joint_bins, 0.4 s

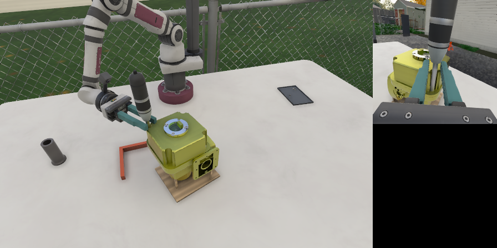R joints 50 50 105 52 107 -10, 431 -144 207, 74 67 -5, 67 -74 1, 22. Camera 866 -125 561, -74 15 -65, 22 97 -4

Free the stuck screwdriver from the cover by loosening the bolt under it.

130 128 128 126 129 127 72
